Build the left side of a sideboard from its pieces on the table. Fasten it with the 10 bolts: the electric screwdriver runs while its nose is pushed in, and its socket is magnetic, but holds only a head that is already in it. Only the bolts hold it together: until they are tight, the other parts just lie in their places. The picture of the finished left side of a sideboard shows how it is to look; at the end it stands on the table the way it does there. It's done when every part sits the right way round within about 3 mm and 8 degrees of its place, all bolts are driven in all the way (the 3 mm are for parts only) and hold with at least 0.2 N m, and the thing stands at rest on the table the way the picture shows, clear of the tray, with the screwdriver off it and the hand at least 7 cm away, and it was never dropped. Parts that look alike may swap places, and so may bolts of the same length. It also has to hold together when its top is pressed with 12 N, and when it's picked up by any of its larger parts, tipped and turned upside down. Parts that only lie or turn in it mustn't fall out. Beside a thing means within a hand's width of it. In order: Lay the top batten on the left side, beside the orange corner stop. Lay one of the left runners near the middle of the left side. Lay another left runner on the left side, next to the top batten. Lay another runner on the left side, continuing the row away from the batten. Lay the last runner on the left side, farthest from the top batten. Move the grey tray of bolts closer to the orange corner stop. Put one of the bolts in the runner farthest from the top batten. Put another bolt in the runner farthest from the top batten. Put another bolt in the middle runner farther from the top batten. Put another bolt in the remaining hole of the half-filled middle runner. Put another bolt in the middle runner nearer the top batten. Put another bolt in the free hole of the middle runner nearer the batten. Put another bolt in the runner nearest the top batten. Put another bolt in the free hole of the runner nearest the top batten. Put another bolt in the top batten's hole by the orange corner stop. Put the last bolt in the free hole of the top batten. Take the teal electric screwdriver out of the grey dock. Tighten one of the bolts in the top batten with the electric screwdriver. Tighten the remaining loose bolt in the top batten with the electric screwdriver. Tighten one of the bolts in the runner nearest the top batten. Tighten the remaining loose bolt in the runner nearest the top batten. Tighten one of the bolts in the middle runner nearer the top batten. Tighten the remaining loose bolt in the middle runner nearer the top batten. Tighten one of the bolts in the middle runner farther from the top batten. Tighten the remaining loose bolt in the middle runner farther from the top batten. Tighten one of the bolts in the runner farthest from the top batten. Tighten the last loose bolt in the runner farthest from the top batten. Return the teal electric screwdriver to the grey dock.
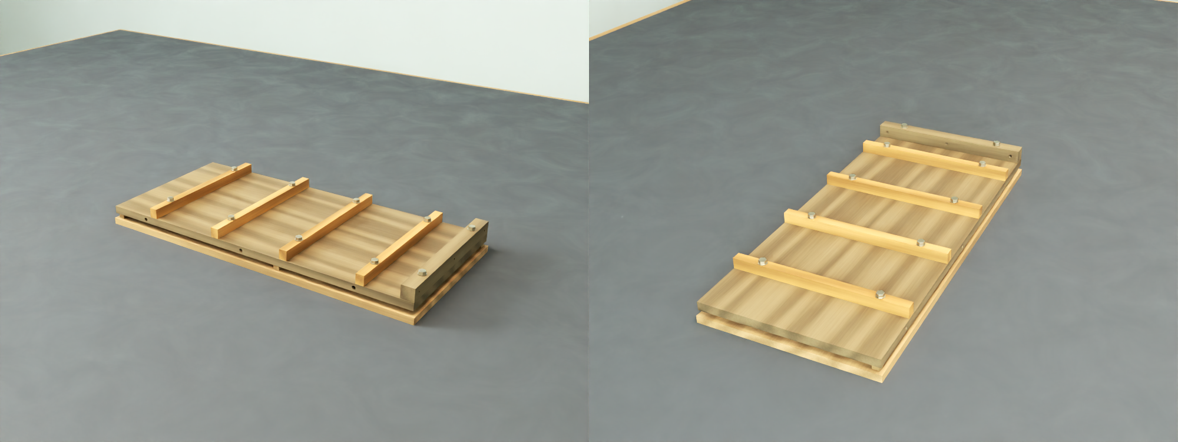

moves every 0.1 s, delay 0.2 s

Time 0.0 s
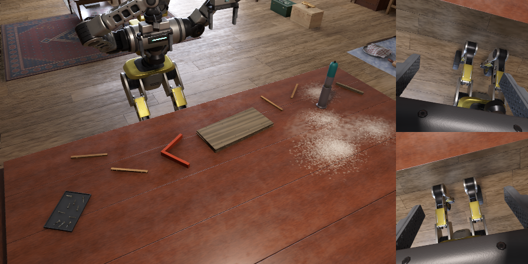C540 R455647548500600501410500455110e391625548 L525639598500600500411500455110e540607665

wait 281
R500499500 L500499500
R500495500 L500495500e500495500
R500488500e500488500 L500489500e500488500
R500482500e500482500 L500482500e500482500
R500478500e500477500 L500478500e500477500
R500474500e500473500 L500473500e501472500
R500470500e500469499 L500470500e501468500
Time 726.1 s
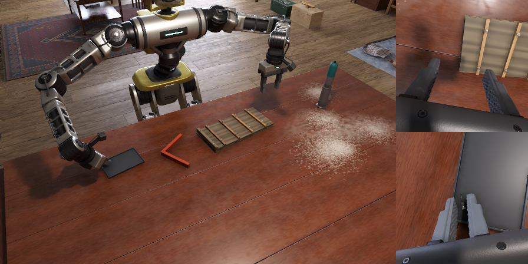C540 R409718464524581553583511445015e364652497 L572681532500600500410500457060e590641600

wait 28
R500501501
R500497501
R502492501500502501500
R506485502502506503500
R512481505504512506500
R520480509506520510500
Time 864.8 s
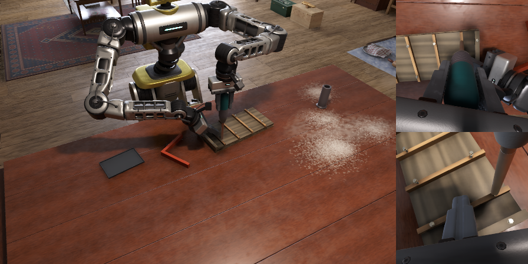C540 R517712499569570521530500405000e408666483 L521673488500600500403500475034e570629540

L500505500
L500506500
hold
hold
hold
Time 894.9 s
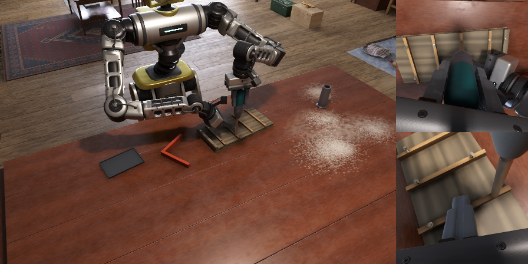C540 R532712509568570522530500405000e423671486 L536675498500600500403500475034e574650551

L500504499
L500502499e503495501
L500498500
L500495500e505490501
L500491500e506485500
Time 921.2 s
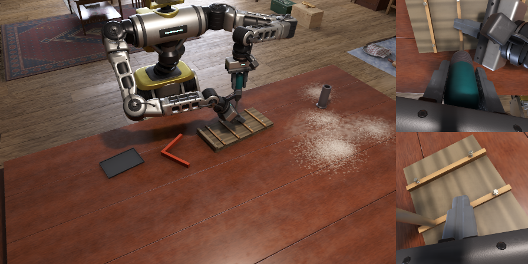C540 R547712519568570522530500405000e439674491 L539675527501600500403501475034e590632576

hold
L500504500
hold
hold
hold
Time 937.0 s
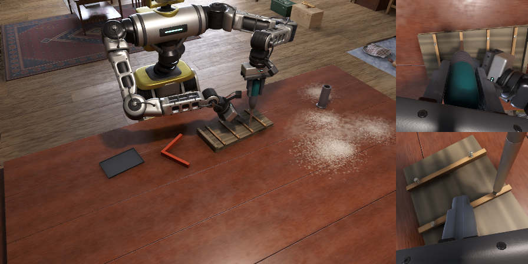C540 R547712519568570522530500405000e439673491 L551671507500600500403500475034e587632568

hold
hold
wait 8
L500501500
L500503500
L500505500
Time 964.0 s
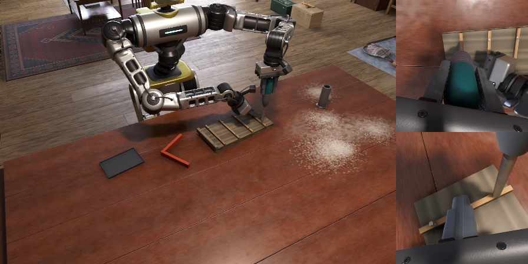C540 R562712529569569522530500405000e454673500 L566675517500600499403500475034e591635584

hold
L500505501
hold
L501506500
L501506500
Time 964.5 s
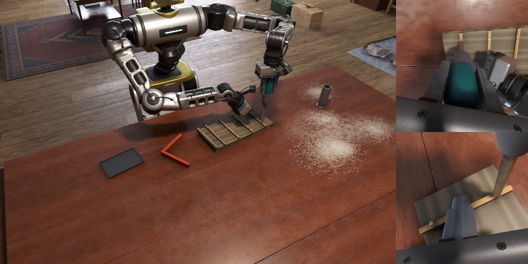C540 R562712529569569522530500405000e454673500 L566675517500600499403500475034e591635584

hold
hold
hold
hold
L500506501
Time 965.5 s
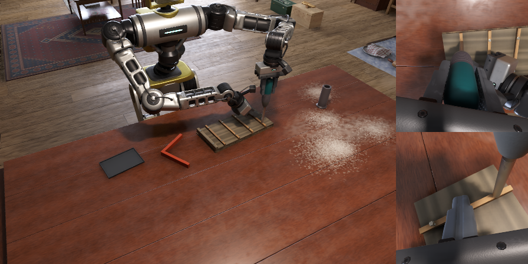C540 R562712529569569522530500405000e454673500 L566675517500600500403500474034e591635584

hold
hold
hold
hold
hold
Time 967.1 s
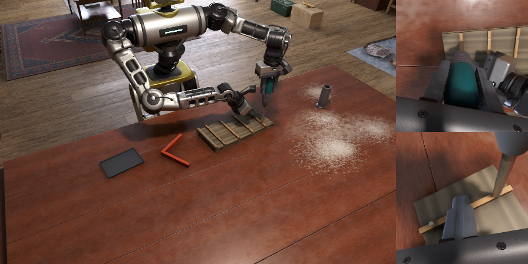C540 R562712529569569522530500405000e454673500 L566674517500600499403500475034e588647581

L503485501
L506488502e503488504
L508491507e504485512
L507494514e505484520
L501497524e505483528
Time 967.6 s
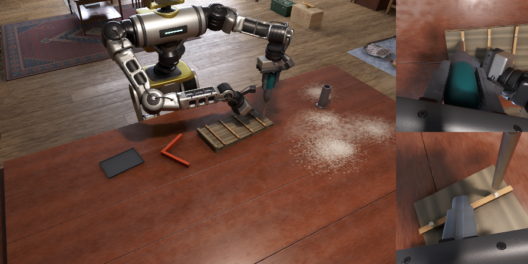C540 R562712529569569522530500405000e454672500 L568668518500600500403500475034e590640582

L493499530
L482501531
L475501527
L474501519
L477501510
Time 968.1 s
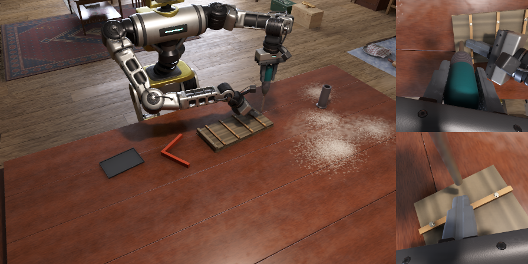C540 R562712529569569522530500405000e454672500 L564668532500600500403500475034e591634596

L483501502
L489500498
L495499498
hold
hold
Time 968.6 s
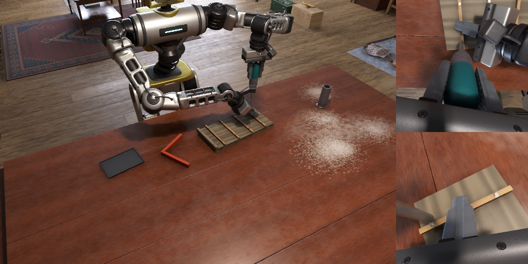C540 R562712529569569522530500405000e454672500 L555668535500600500403500475034e591635594

hold
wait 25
L500501500
L500504503
L499508505
L499507505
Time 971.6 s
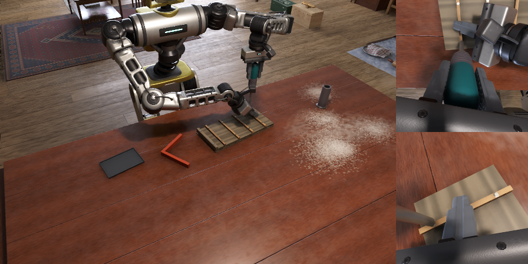C540 R562712529569569522530500405000e454672500 L554669535500600500403500475034e591635593

L500503502
hold
hold
hold
hold
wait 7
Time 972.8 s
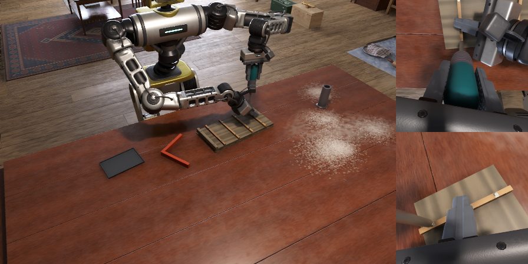C540 R562712529569569522530500405000e454672500 L554671537500600500403500475034e591635596

L500500500
L500502500
L501504500
L501505500
L500504500
L500505500
hold
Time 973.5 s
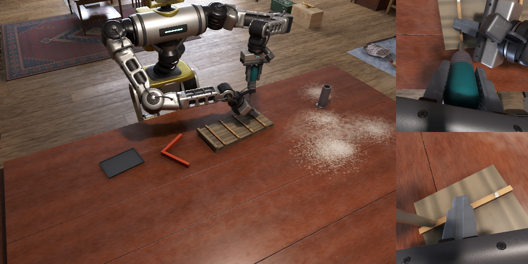C540 R562712529569569522530500405000e454672500 L554672537500600500403500475034e591636596

hold
L500504501
hold
L501504500
hold
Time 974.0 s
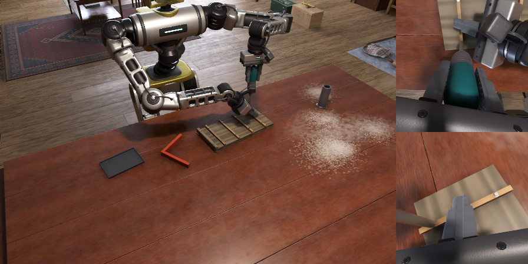C540 R562712529569569522530500405000e454672500 L554673537500600500403500475034e591636597

L500504500
hold
hold
L501504501
hold
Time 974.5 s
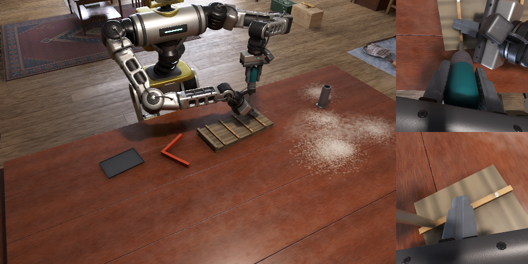C540 R562712529569569522530500405000e454672500 L554673537500600500403500475034e591636597

hold
L500504500
hold
L501504500
hold
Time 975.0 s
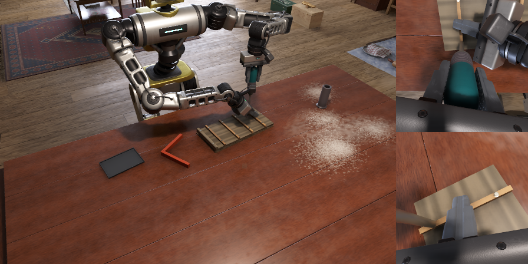C540 R562712529569569522530500405000e454672500 L554674537500600500403500475034e591636597

L501505501
hold
L500504500
hold
hold
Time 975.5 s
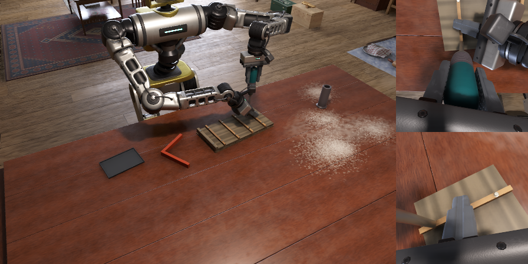C540 R562712529569569522530500405000e454672500 L554674537500600500403500475034e591636597

hold
L501504501
hold
hold
L500505500
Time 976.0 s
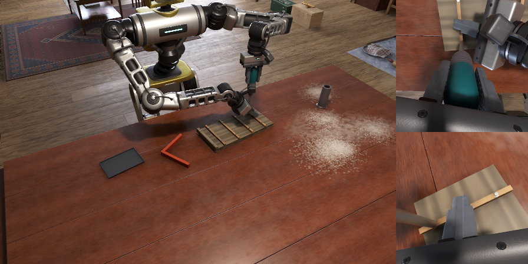C540 R562712529569569522530500405000e454672500 L554674537500600500403500475034e591636597

hold
hold
hold
L501505501
hold
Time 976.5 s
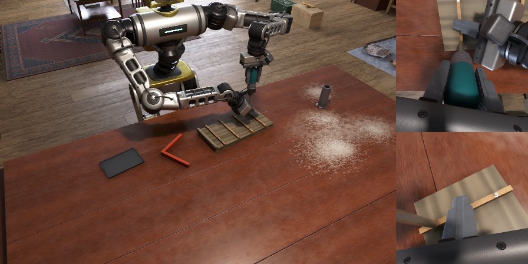C540 R562712529569569522530500405000e454672500 L554674537500600500403500475034e591636597

hold
L500505500
hold
hold
hold
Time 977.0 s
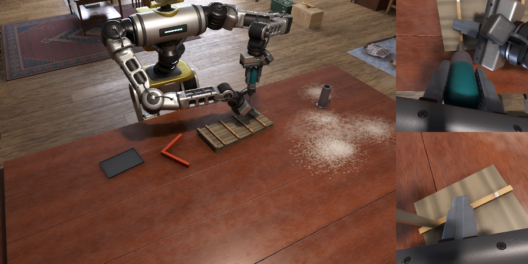C540 R562712529569569522530500405000e454672500 L554675537500600500403500475034e591636597

L501505501
hold
hold
hold
hold
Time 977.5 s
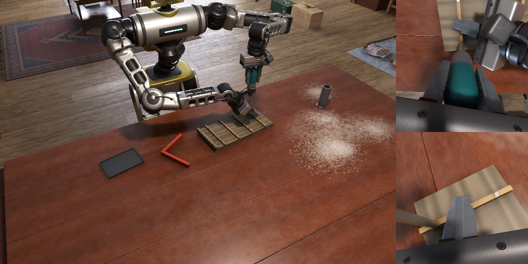C540 R562712529569569522530500405000e454672500 L554675537500600499403500475034e591636597

hold
L501505500
hold
hold
hold
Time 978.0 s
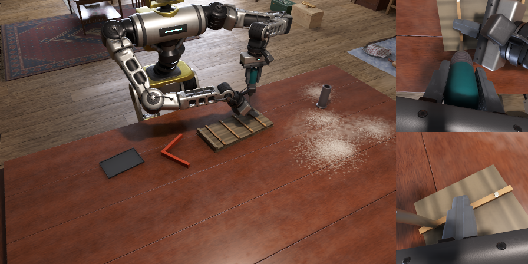C540 R562712529569569522530500405000e454672500 L554675537500600500403500475034e591636597

L500505501
hold
hold
hold
hold
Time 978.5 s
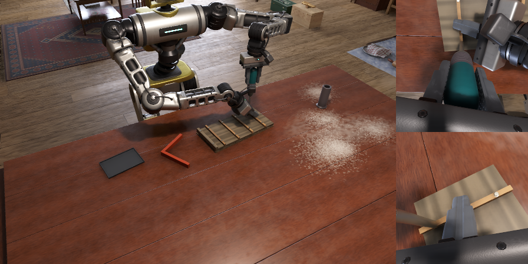C540 R562712529569569522530500405000e454672500 L554675537500600499403500475034e591636597

hold
hold
L501505500
hold
hold
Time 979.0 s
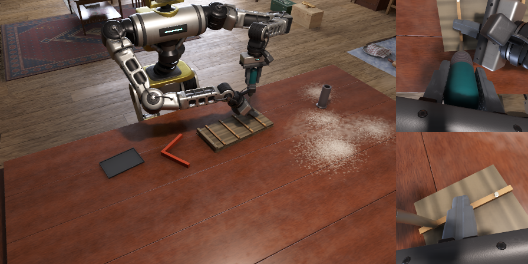C540 R562712529569569522530500405000e454672500 L554675537500600499403500474034e591636597

hold
hold
hold
Le495531494
hold
hold
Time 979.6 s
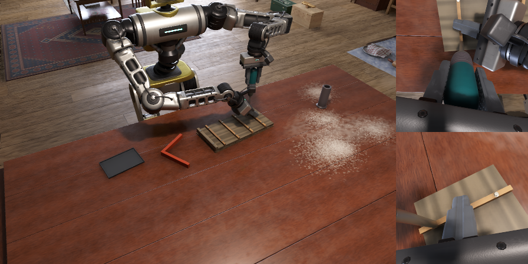C540 R562712529569569522530500405000e454672500 L554675537500600500403500475034e591636597

hold
hold
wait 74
L500503500
L500501501e501496501
L500497501
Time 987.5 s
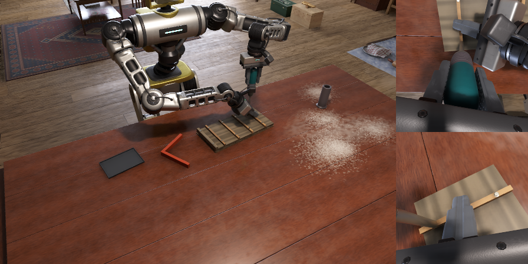C540 R562712529569569522530500405000e454673500 L554675537500600500403500475034e589644595

L501493500e502492499
R498507498 L501489500
R497505498 L502484501e503486498
R495500498 L505485501e503483504
R494493497 L512487502
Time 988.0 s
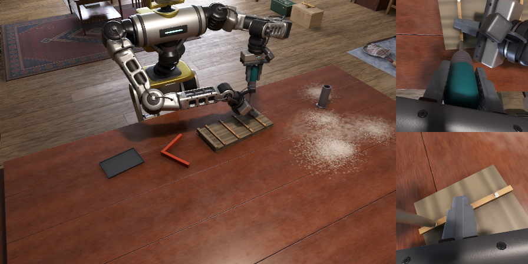C540 R562712529568570522530500405000e454673499 L554671537500600500403500475034e590639595

R492484497 L520489504
R488478495501501501500 L529492506
R480479491502503503500 L537494508
R472482488503505506500 L543496509
R464487483505508508500e476495480 L544496509
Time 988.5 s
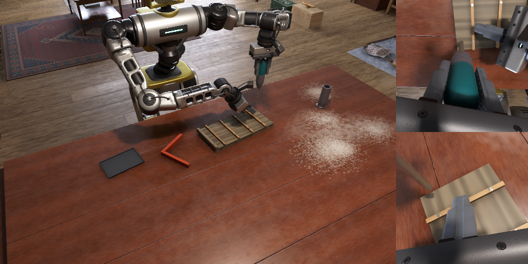C540 R555704526567572521528503404000e450671495 L567666540500600500403500475034e590633604

R457490479507510510540 L544496509
R453491476507511511540 L546497509
R453491475506512511540 L548498510
R453493476506513511526 L547498510
R453493477506512511500 L546497509
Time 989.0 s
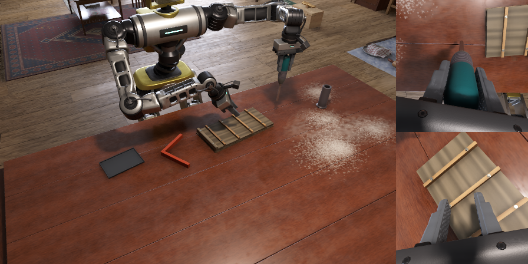C540 R533697515557580518508516402043e434668485 L592664545500600500403500475034e588628614

R452493478506512511500 L545492509
R452492478505513510500 L544487510
R452492477505514510500 L542481509
R452492476504514510500 L541477508e505501483
R452491476504513511500 L539479507
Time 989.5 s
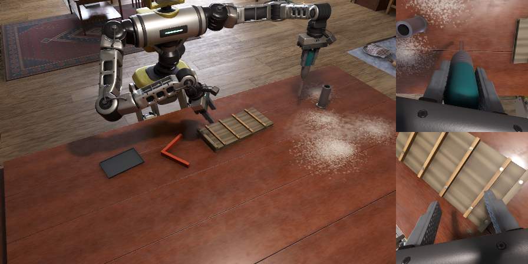C540 R510693504546588514484524404060e419665480 L614660550500600500403500475034e588628614

R451491477504513510500 L537482507e504495481
R452492477503514510500e464484498 L535488506
R452492477503514510500 L533492506e503492482
R452492476502514510500e466485503 L529497505
R452491475502514509500 L523499503e502494485
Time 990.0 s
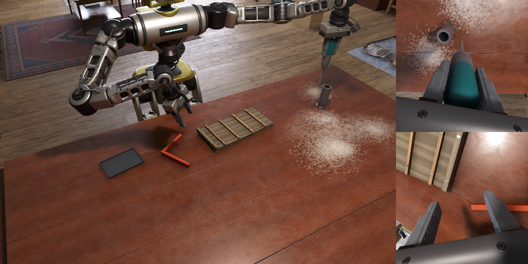C540 R484689491533594510455524414060e399657479 L634652554499600500403499475034e591627603

R452492477502515509500e467485508 L515500502
R453491478501515509500 L510497500e500495493
R452491478500515510500e470484511
R451490476500515509500 Le500497500
R451492477500515509500
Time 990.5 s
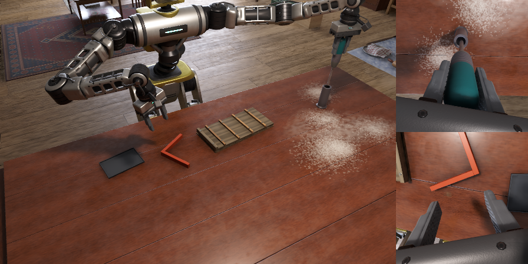C540 R458684479519598506430517430060e380647483 L644651556500600500403500475034e592625596

R453491477499514508500
R458492479499513508500
R464492482499512507500
R474494487499509505500
R483496492499505503500
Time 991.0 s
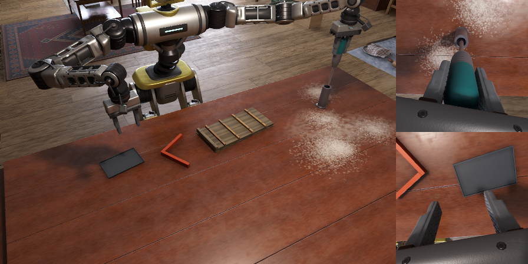C540 R432678466504600501412504453060e364636492 L644652555500600500403500475034e592625596

R491498496
R497500499
hold
hold
hold
hold
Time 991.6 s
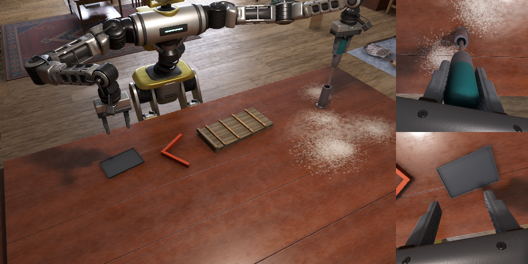C540 R427677464501600500410501457060e362635494 L644651555500600500403500475034e592625596

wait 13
L501499500
hold
L501501500
L500504500
L500509501
L500513501
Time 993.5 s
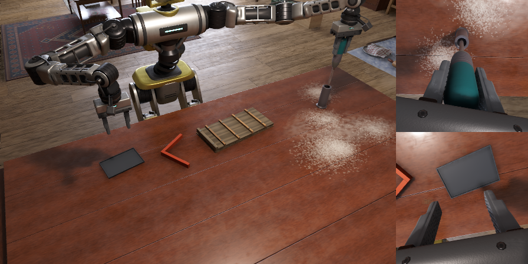C540 R427678464501600500410501457060e363635494 L645652555500600500403500475034e592625596

L500518501
L500522500
L499525500
L499527500
L499526500
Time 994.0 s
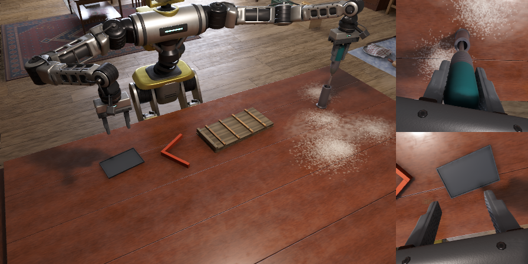C540 R427678464501600500410501457060e363635494 L645661556500600500403500475034e591628599

L499524500
L499519500
L500515500
L500511500
L500509500
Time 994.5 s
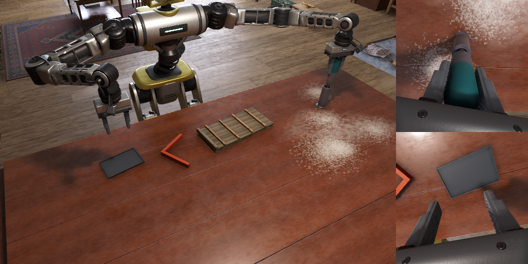C540 R427678464501600500410501457060e363635494 L644675555500600500403500475034e591631602

L500507500
L500508500
hold
hold
hold
hold
